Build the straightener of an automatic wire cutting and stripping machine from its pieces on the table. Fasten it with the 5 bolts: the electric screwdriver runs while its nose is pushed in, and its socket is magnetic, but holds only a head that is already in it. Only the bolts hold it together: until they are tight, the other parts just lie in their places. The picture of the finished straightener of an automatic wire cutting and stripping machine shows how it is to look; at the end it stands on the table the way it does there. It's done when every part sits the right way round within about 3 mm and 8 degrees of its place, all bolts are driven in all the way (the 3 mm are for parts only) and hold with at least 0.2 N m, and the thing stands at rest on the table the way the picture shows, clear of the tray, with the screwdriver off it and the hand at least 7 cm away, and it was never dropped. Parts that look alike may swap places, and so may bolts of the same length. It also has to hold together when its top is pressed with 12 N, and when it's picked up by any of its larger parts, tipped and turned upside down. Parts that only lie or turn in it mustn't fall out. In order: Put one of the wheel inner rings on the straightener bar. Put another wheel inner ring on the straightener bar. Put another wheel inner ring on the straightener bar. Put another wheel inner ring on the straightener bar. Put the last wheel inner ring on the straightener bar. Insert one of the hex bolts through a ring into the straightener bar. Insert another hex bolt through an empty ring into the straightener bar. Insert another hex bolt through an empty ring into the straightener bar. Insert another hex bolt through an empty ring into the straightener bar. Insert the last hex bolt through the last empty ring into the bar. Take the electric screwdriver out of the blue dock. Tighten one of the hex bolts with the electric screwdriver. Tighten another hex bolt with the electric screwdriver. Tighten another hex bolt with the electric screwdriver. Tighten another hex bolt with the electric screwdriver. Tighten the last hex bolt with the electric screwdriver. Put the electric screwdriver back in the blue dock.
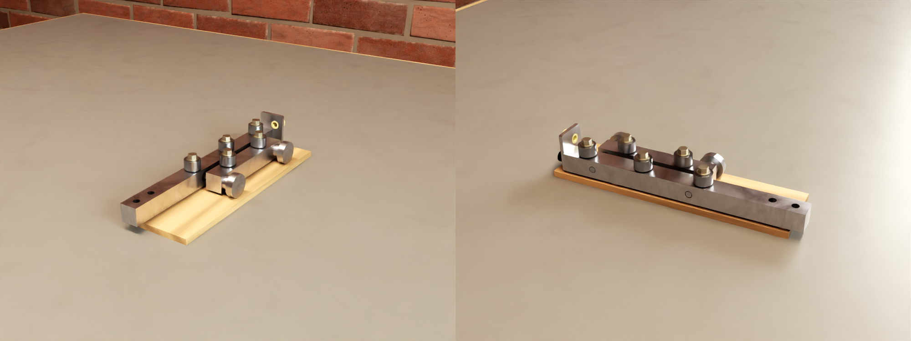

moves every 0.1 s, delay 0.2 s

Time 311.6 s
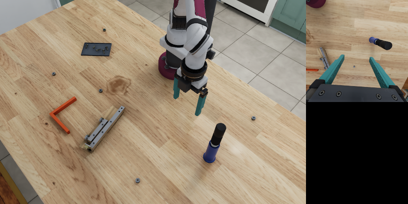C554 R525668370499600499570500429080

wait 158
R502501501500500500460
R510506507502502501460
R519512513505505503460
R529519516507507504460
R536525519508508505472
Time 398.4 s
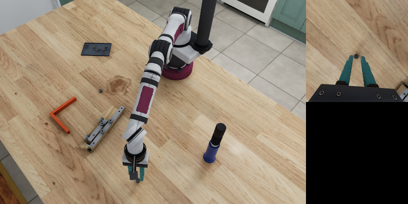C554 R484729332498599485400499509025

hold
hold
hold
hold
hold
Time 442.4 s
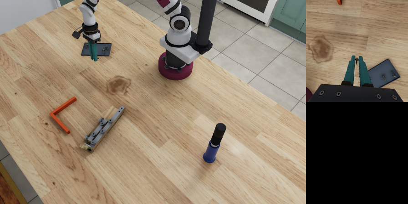C554 R426721473494598479425509566011

R505493445484492508500
R506494445484492509500
R505494445483493509500
R504494446483492508500
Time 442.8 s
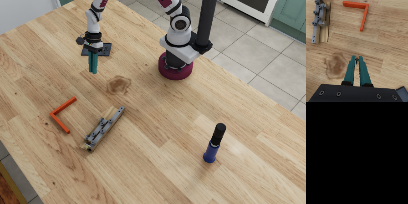C554 R428718452487591460418513555011

R505495447484492508500
R505496447484492509500
R505496447484493509500
R506496446484493509500
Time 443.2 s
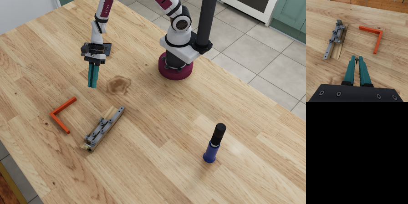C554 R431715425483575436410514540011

R506497446484492509500
R505498445484492508500
R505498445485493508500
R506499446486494508500
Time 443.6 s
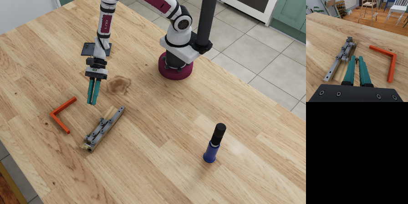C554 R434714402483557419404510527011

R506500450487494507500
R505501456488495506500
R505504465491496505500
R505506474493497504500
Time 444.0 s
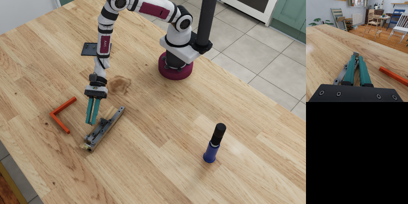C554 R437714378487538408401504515011

R502507486
R500507496
R501506499
R501505499
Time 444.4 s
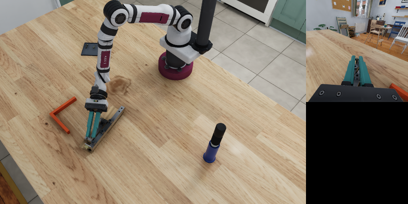C554 R438716367490527404401500510011

hold
R500501500
hold
hold
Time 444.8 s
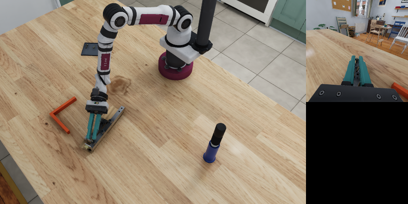C554 R439718366490527404401500510011

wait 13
R500501500
R501502499
R501502499
hold
R500501500
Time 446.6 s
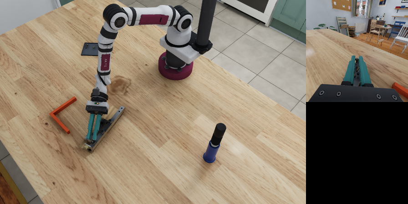C554 R439719366490527404401500510011

R500502500
R500501501
hold
hold
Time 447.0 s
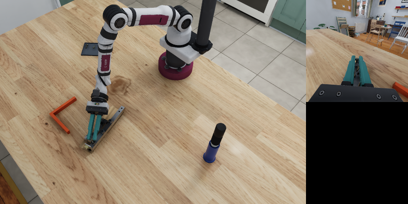C554 R439719366490527404401500510011

R499501499
R500501499
hold
R501500500
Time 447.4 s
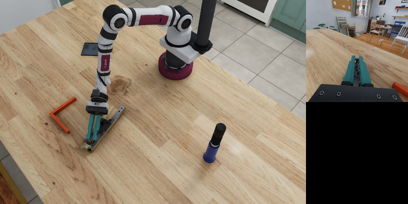C554 R439719366490527404401500510011

R500501500
R500502500
R500504501
R501505501
R501505500
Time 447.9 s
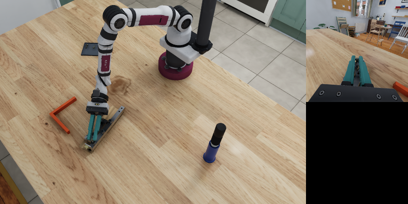C554 R439720366490527404401500510011

R500504500
R500503500
R500502500
hold
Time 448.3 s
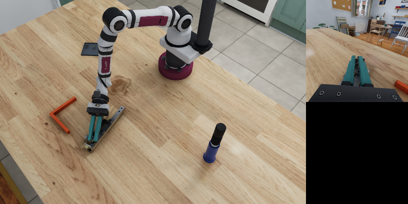C554 R439722366490527404401500510011

R500501500
R500501500
hold
R500501500
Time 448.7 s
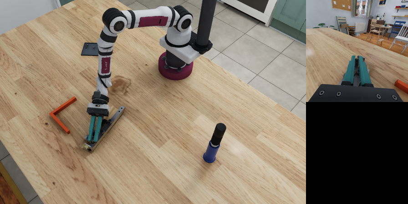C554 R439723366490527404401500510011

hold
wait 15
R500500500500500501515
R500500500500500501506
hold
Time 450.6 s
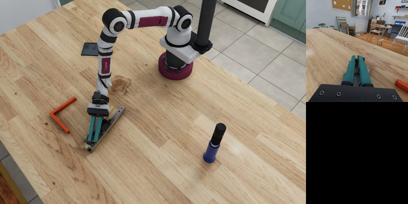C554 R439723366490527404401500510011

hold
hold
hold
hold
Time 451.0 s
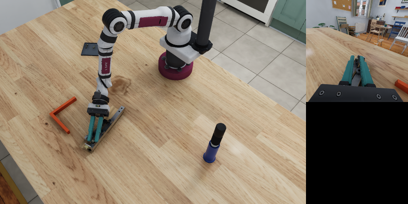C554 R439723366490527404401499510017

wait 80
R500496500
R499491502
R498490512503499499500
R497492524506499499500
R495495536509500499500
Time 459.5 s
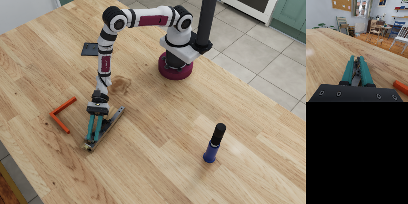C554 R439720367490528404401500510017

R493497545512499499500
R492497550513499498500
R492497552514499498500
R493498553515499499500
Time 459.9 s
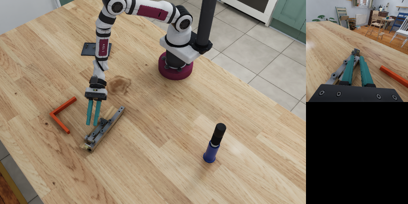C554 R436718384491541409400499509017

R493498553516499499500
R493499553516499498500
R493500552516499498500
R493502552517499498500
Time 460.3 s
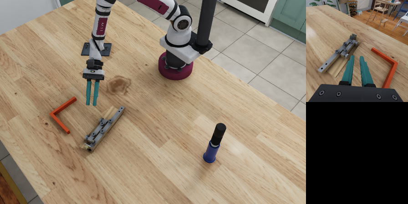C554 R433717408492560420400499508017

R492503553517499498500
R492503553517499498500
R493503554517499498500
R492503555518499499500
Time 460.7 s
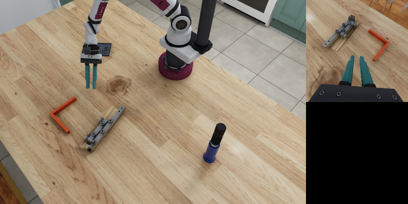C554 R429718431495577437400499507017

R492503556518499499500
R492502556517499498500
R493502555517499498500
R493504555518499499500
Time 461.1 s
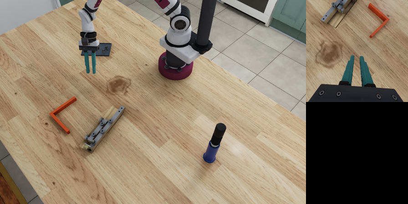C554 R425718455496590457400499505017

R492506555518499499500
R492507555517500498500
R493507554516500498500
R493508553516499499500
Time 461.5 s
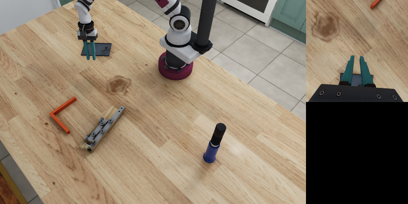C554 R422720479498598480400499504017

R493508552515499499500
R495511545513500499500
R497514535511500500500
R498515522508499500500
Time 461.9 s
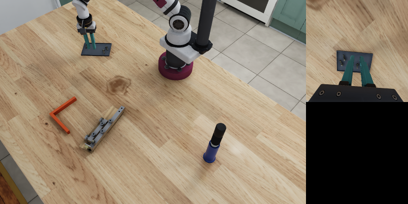C554 R418724501500600500400500503017

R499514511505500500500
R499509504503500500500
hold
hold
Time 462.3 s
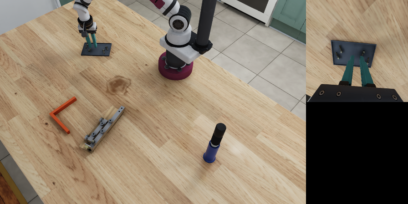C554 R418730509501600510400500503017

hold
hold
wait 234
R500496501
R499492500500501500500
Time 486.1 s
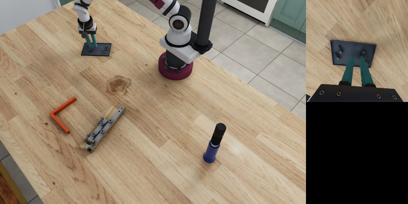C554 R417730509500599511400500503017

R495492495500504500500
R491495490500507500500
R490499488500509500500
R490502489500509500500
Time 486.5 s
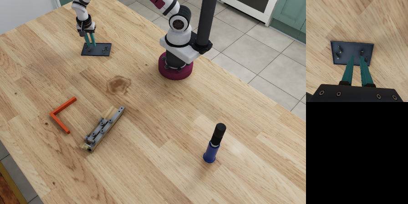C554 R416727508501599511400500507017

R493507492500507500500
R497510496500504500500
R499507499
hold
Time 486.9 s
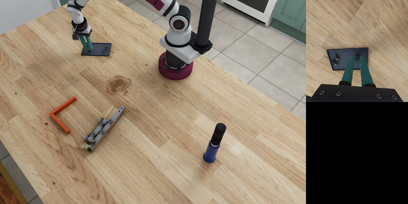C554 R413728504502599511402500518017

hold
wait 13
R500501500
R500505500
R499508501
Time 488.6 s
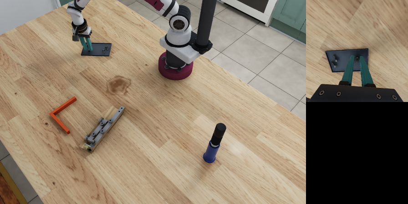C554 R412730504502599511402500519017

R499508501
R500506500500500500490
R500503500
hold
